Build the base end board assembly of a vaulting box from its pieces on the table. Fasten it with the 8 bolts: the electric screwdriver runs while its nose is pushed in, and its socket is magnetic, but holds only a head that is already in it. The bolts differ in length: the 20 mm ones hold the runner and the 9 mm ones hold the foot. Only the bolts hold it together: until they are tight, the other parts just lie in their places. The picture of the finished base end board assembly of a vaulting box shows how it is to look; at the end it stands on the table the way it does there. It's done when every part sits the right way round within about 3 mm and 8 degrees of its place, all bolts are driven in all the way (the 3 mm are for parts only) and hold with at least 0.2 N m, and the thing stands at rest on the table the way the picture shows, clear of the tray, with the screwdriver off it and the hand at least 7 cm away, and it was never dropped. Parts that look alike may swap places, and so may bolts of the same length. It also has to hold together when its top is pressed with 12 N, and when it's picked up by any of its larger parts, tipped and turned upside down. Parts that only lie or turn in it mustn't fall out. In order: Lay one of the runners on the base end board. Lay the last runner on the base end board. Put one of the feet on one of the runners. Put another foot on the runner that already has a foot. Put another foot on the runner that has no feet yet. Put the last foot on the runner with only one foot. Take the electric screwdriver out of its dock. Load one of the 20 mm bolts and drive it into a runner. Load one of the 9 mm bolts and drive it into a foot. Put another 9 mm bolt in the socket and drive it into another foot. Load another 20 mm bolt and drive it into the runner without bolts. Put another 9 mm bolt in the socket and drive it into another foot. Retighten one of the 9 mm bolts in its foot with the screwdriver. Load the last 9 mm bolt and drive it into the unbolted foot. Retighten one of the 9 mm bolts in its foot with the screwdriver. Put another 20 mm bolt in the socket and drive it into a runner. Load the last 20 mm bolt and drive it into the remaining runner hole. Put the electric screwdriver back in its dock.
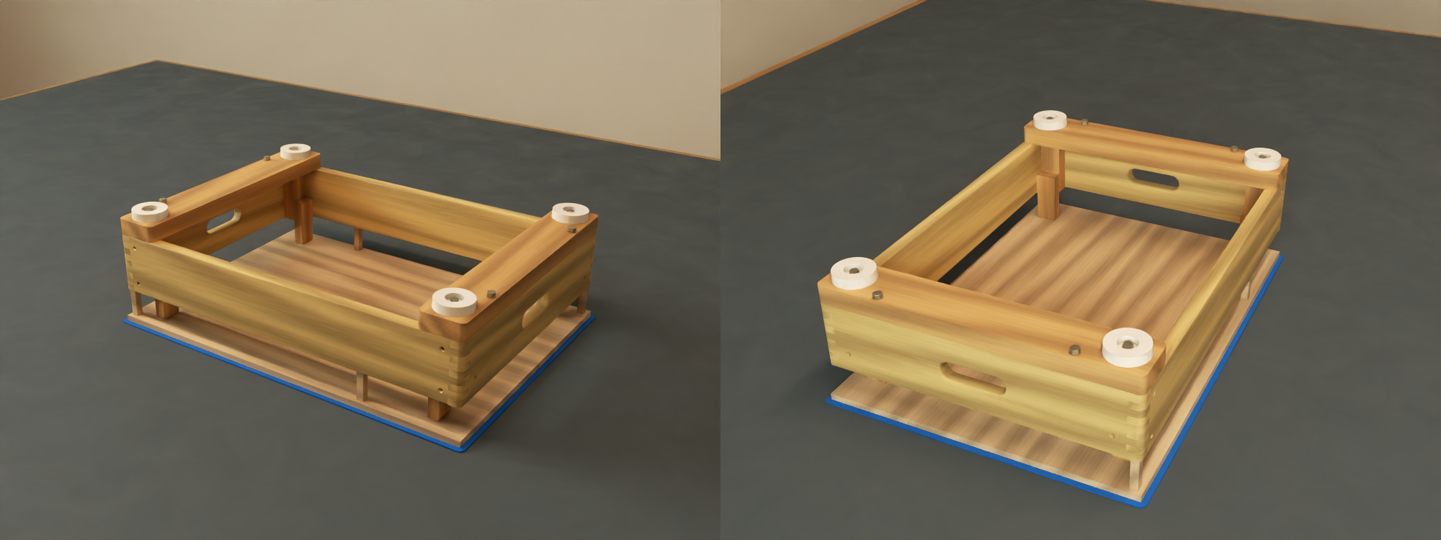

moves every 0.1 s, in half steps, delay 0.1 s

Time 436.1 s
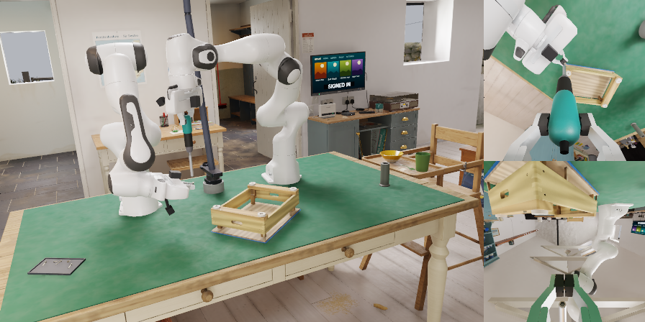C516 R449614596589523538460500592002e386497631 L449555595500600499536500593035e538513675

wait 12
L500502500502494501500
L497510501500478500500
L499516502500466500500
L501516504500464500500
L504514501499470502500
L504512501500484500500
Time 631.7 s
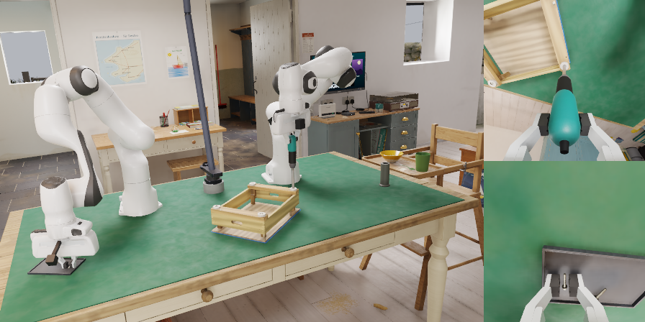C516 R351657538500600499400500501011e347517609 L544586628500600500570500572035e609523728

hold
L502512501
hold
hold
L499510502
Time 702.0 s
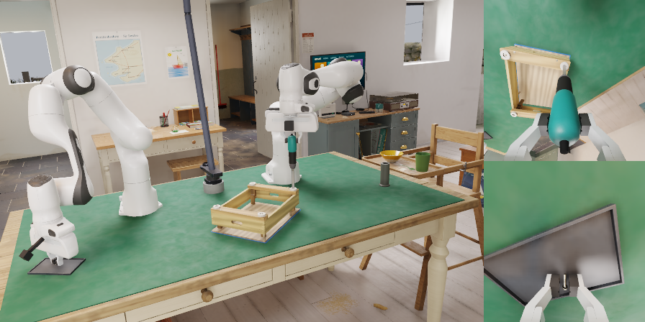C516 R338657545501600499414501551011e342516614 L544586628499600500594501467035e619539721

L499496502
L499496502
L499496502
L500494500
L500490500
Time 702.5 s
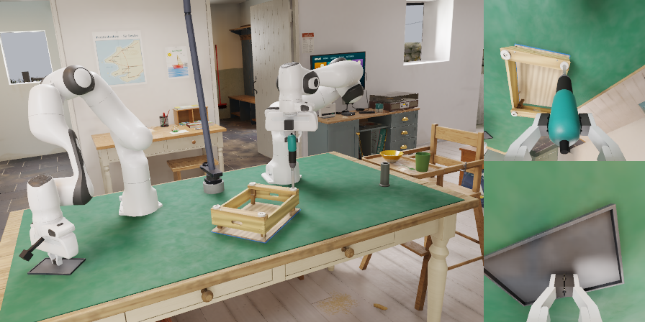C516 R338657545501600499414501551002e342516614 L544585628500600499594500467035e619538722

L500478500
L499466502
R500496500 L499466502
R499494502 L502470501
R497486501 L502480501
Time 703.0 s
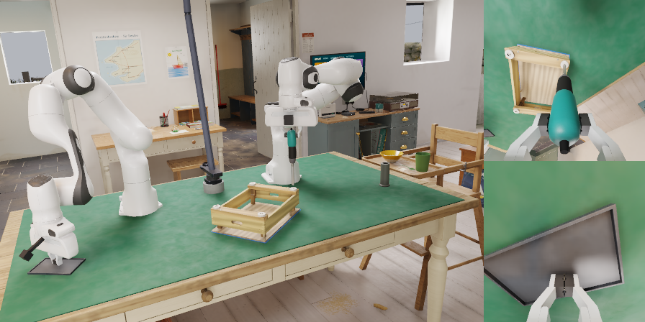C516 R338657545501600499414501551002e342516615 L544579628500600500594500467035e618537722

R499482502
R500478500
R499480502
R499484502
hold
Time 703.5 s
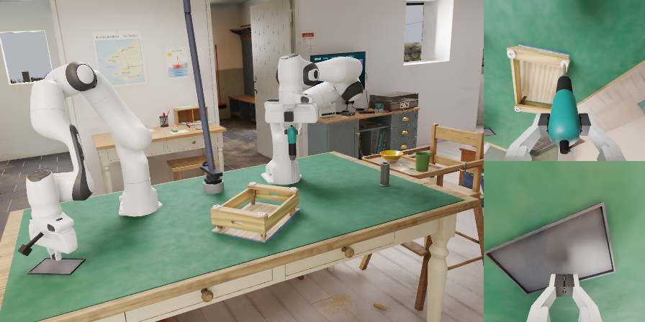C516 R338652546500600498414501551002e344513618 L545578628500600500594500467035e618537722

hold
hold
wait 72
R500494500 L497492497
R502478501 L492480493500496500500e491484495
R515462505502502494500 L476472489500488500500
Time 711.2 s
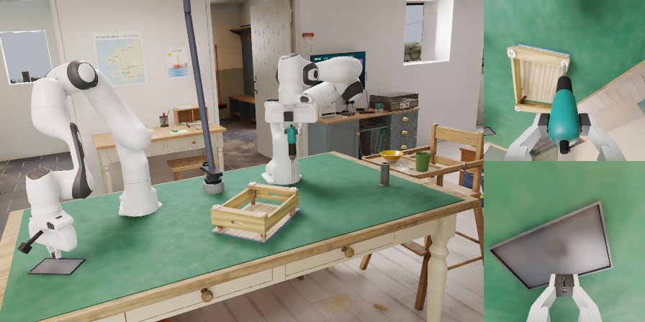C516 R338650546501600499414501551002e345511619 L544576628500600500595500468035e618535721

R542452515508508484500 L451474483500476500500
R570454529513512475500e516470544 L428478477500468500500
R590462538518514468500 L413478471498462499500
R599470543521516463500 L405474469498458499500
R602470542525516460500 L401474467498458499500
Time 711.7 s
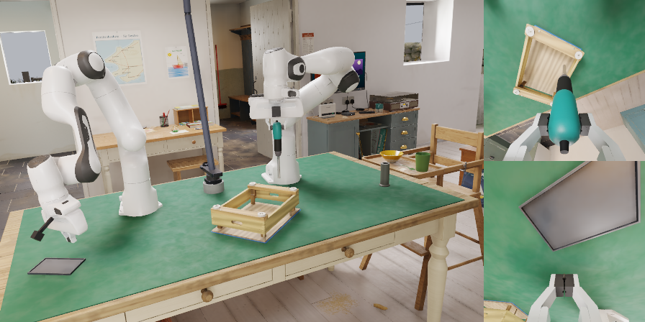C516 R356639554523597508422513561002e350504628 L525570621500600500600500499035e606523709

R600470542525516460500e499492521 L401474467500458500500
R600472542527516461500 L404474466500458500500
R601472544527516461500 L404474466498458499500e411448462
R600470548528514463500e485502514 L406474467497456501500
R597470549528512463500 L404474466497456501500
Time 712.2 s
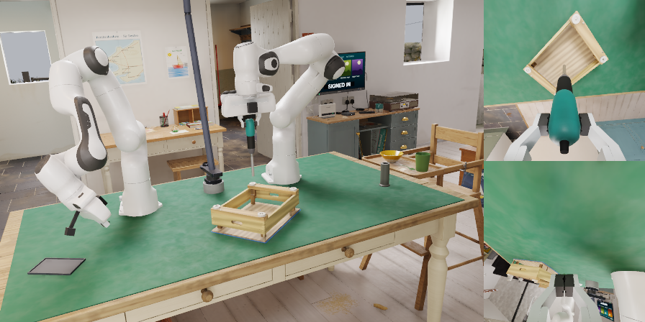C516 R382631565554581523438521576002e350502633 L499563613500600500593500538035e584509697

R598468547530512462500 L406476465498458499500
R599468545530512462500 L404476466498458499500
R599466543530512464500e456524497 L406476467497456501500
R599466543532510464500 L406474467497456501500
R598462541533508465500 L406470467498458499500
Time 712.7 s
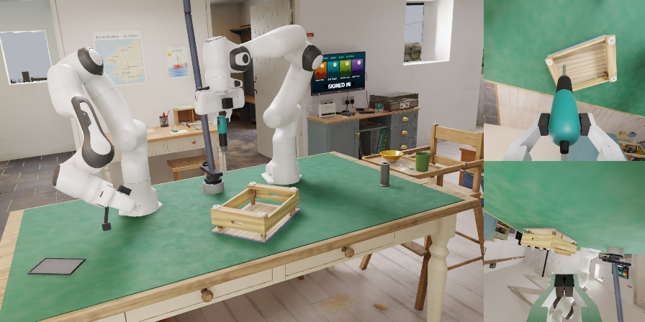C516 R408623577578552533453516587002e342506634 L474557604500600500570499571035e557503690

R600462542533506465500 L408470466498458499500
R600466546533506465500 L410474466497460501500
R599472550531506466500e447556462 L418482469497464501500
R598476547527504471500 L430492475498470499500
R593480543521502478500 L451506483498478499500
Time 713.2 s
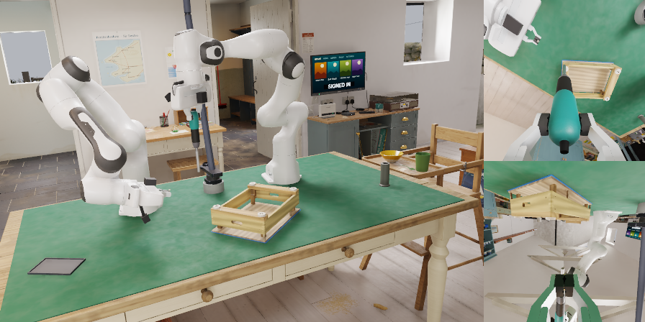C516 R434615588590518539460504591002e331518625 L452552597501600500541500591035e539511677

R580490539513502488500 L476518489
R561498530506502494500 L493520495500496500500
R544502520 L503514499
R528502512
R513500507
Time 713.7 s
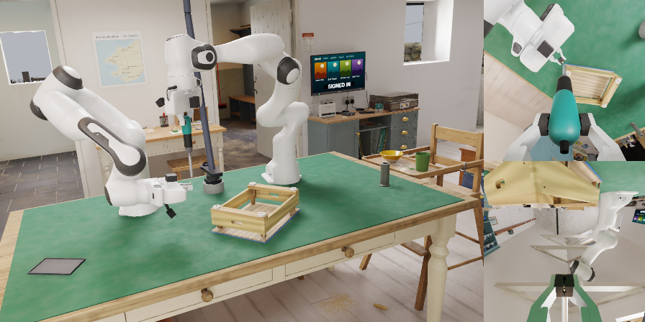C516 R449614595591510539460500592002e330524616 L449555595501600499536500593035e537512675

R504500501 L500498500
hold
hold
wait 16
L500508500500492500500
L500516500500486500500
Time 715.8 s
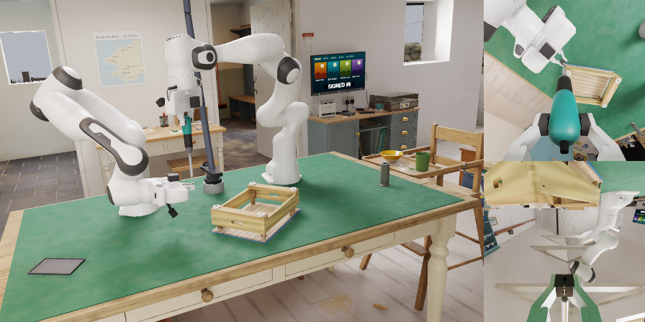C516 R449614595591510540460500592002e330524616 L449555595501600499535500594035e537512675

L501520498500486500500
L501516498500492500500
L501510498
L500504500
L502500501
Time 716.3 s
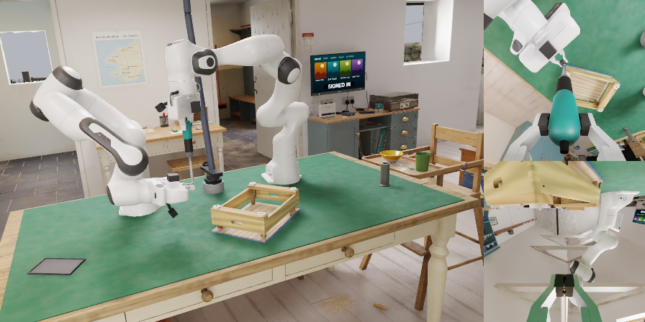C516 R449614595591510539460500592002e330524616 L449560595501600500527500596035e537513675

hold
L500498500
hold
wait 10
L500500500
L497502501500496500500
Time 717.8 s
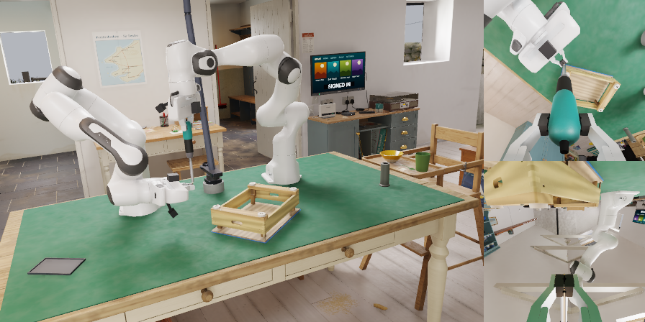C516 R449614595591510539460500592002e330524616 L449560595501600500528500596035e537513675

L497504501500484500500
L498502499499472502500
L500500500500466500500e502500501
L500500500500466500500
L500500500499466502500
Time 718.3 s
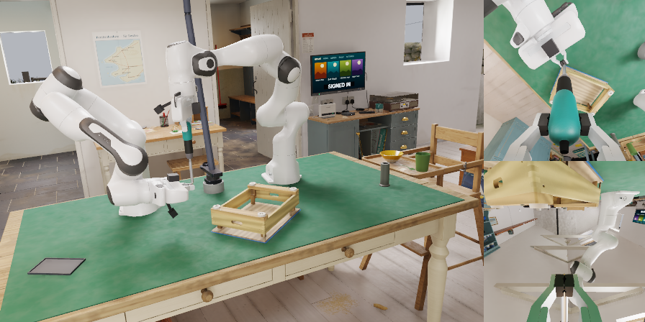C516 R449614595591510539460500592002e330524616 L449561595501600500507500600035e537512675

L502500501499466502500
L500498500500466500500
L497498501500468500500
L497498501498480499500
L499498502
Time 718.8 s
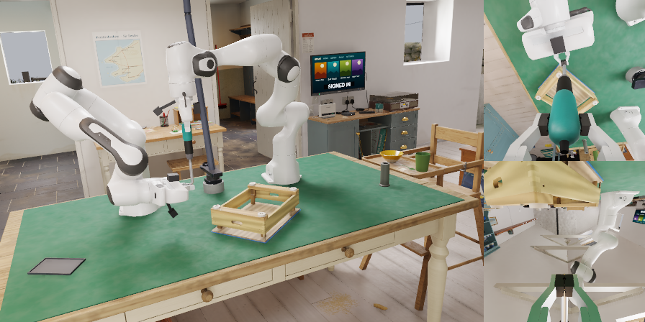C516 R449614595591510540460500592001e330524616 L449561595501600500476500597035e536511677

hold
hold
hold
L500498500500500500500
hold
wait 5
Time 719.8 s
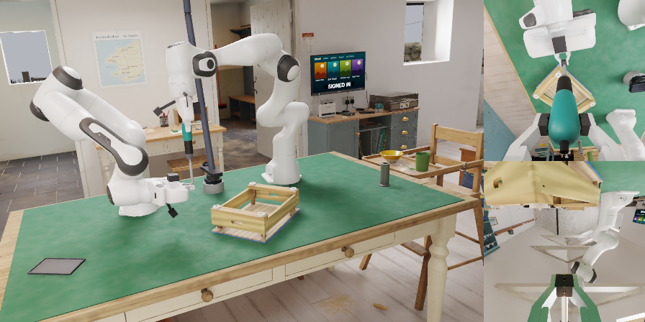C516 R449614595591510539460500592000e330524616 L449561595501600500476501597035e536511677

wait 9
R500500500500500500516
hold
hold
hold
hold
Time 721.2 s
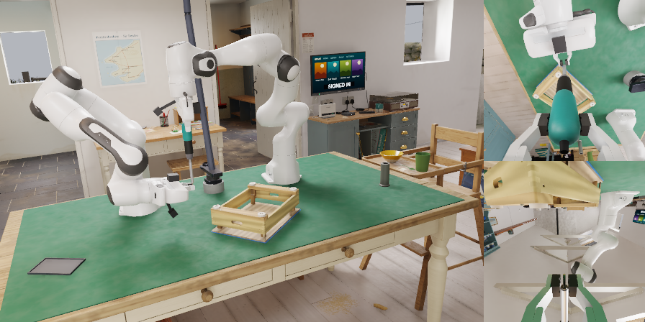C516 R449614595591510539460500592016e330524616 L449561595501600500476501597035e536511677

hold
R493500495 L505496498
R477498488 L516492491
R455494478497500503505 L534494480
R434486470491500507500e502460560 L555504471
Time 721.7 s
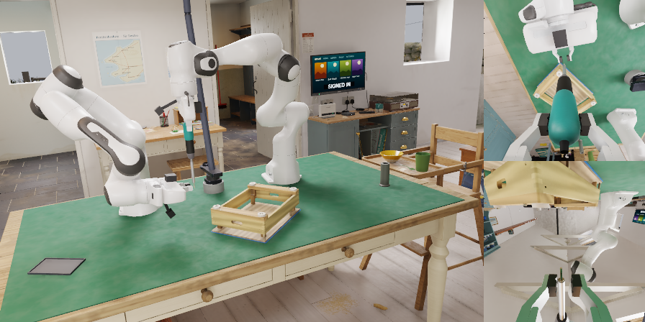C516 R444613593591511539460501592021e330522620 L452560594501600500476501597035e537511677

R422476464477498517508 L575512463
R416466462462494531500e542418615 L586516460
R417460464451488542511 L591518458
R422458464447486547500 L593522452
R425456465445482548510 L596522451
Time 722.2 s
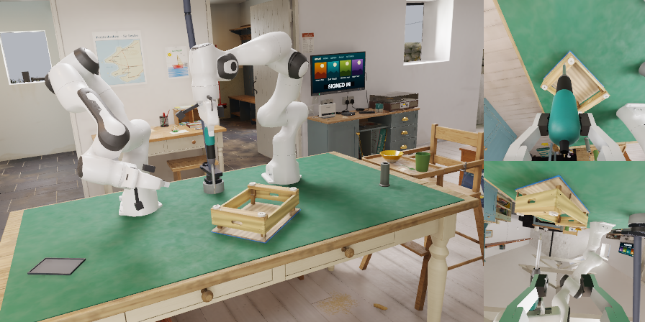C516 R423604583580550535451519585040e340505649 L474565583501600500476500597035e546509678

R428452464447476549500 L599518454
R430448463448472552511e488512583 L595518459e537504498
R429446462452470553500e464530561 L588522461500498500500
R427444461456470552510e455536544 L571526466
R427448461460470554500e462530525 L554528472
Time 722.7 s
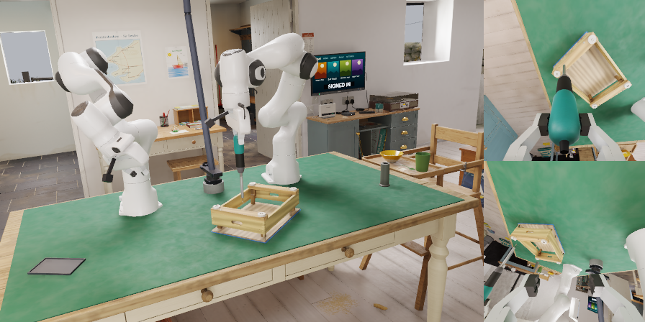C516 R404591574539590518422522559071e336508669 L498572572501600500475500597035e554511677

R434454464466470549507e467526510 L533528484
R446460468472474543500e471522498 L512528496
R460468475480480533500e472520490 L502520501
R474478482487486525500e475520487
R486486491492490516500e481514487 L500500500
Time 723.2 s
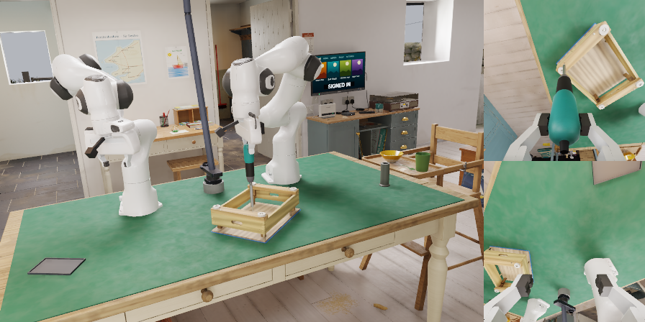C516 R391582567503600501408503538078e328514669 L502578570501600500475500597035e556512676

R495494496
hold
hold
hold
hold
hold
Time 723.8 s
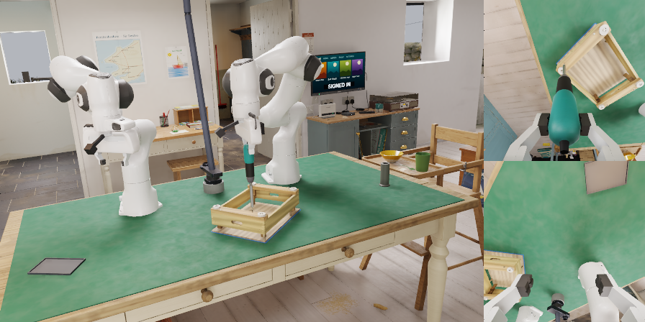C516 R390581567500600499407501536078e327515668 L502578570501600500475500597035e556512676

hold
hold
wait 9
L501504498
L501512498
L501512498
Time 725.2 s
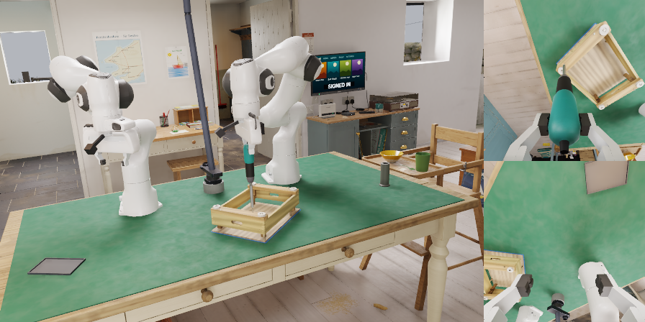C516 R390581567500600499407501536078e327515668 L502579570501600500475500597035e556513675

L498506499
hold
L500500500
hold
hold
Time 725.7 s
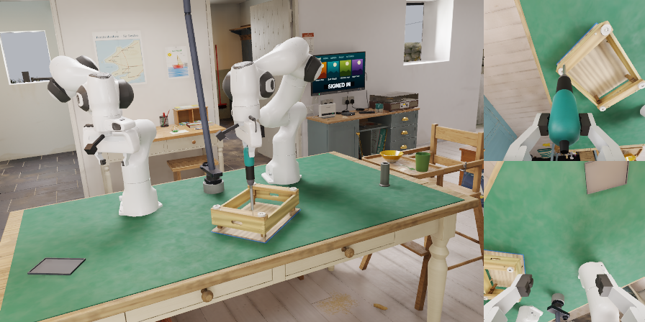C516 R390581567500600499407501536078e327515668 L502580569501600500475500597035e556513675

hold
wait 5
L501500503
L501502504
L499504502
L499504502
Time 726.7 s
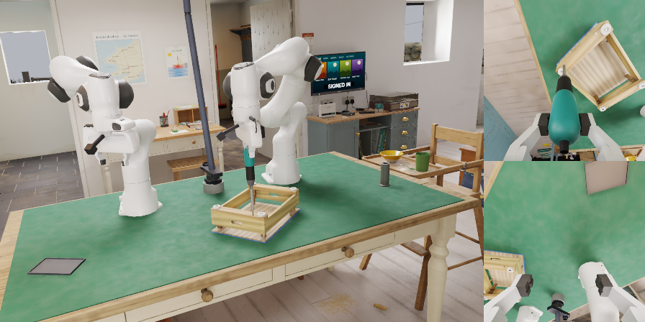C516 R390581567500600499407501536078e327515668 L502581570501600500475500597035e557513675

L500504500
L500502500
L500502500
L500502500
hold
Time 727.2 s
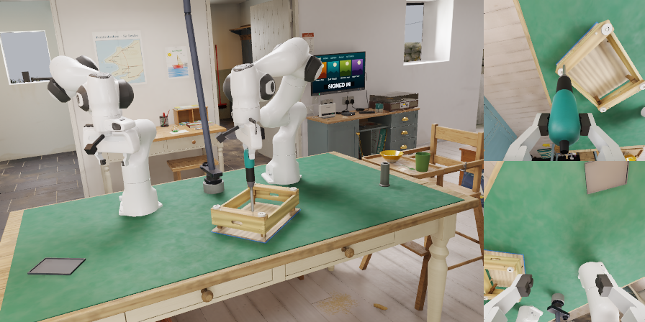C516 R390581567500600499407501536078e327515668 L502582570501600500475501597035e557513675

hold
hold
hold
hold
hold
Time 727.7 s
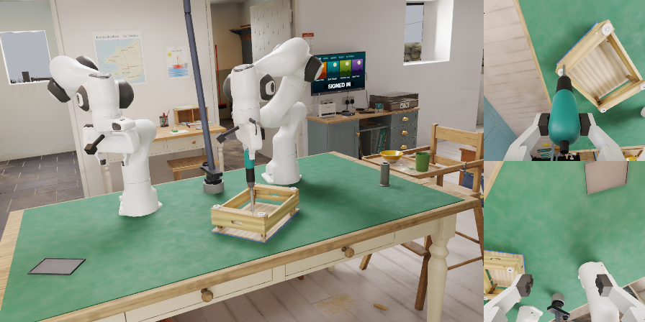C516 R390581567500600499407501536078e327515668 L502582570501600500475500597035e557513675

hold
hold
hold
hold
hold
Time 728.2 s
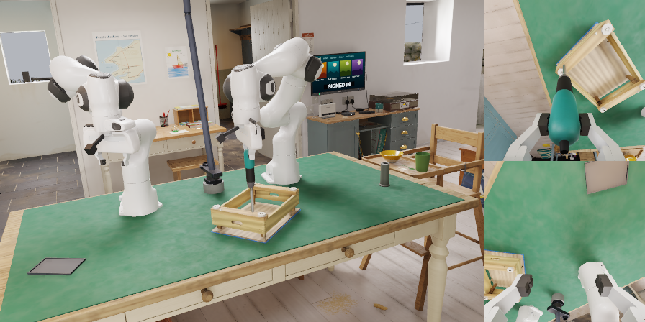C516 R390581567500600499407501536078e327515668 L502582570501600500475500597035e557513675

hold
hold
hold
hold
hold
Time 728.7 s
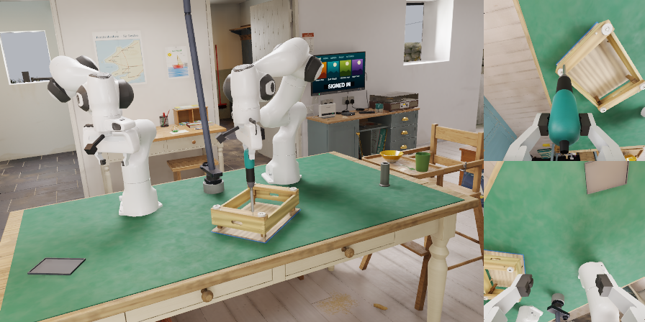C516 R390581567500600499407501536078e327515668 L502582570501600500475500597035e557513675

L500502500
L500504500
L500506500
L500506500
L501506498
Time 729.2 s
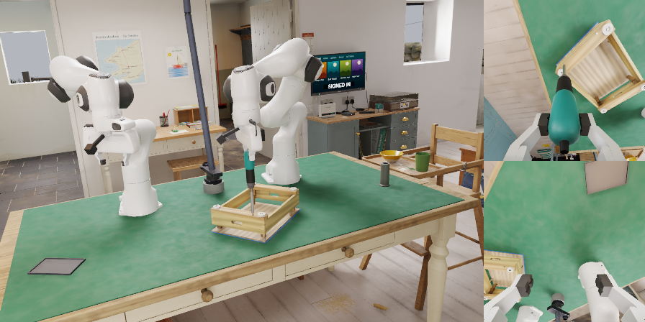C516 R390581567500600499407501536078e327515668 L502584570501600500475500597035e557513675

L501506498
L500506500
L500510500
L500510500
L500510500
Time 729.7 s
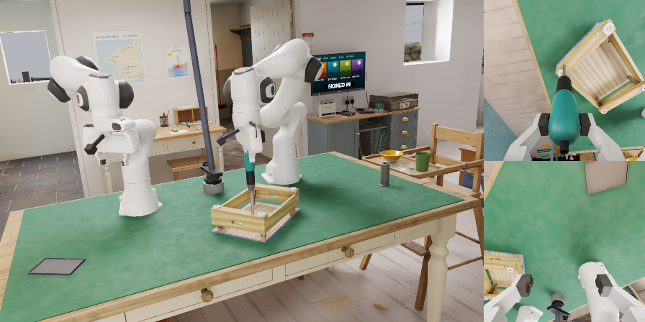C516 R390581567500600499407501536078e327515668 L502585570501600500475500597035e557514674

hold
hold
L500510500
hold
L502510501
